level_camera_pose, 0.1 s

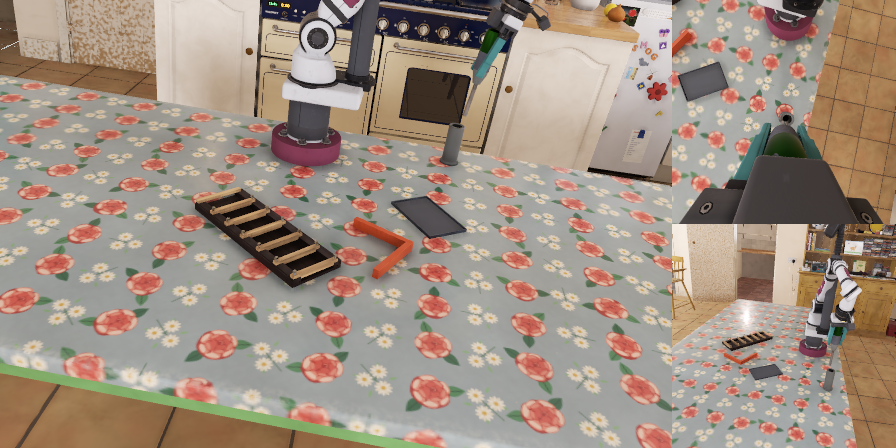R 383 394 1424, -32 95 1, -3 -2 100, 37. Camera 644, 6 51 86, 99 -12 0
R596599606468595501497498600037

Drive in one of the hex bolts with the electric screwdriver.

R597598595471596503489494599000
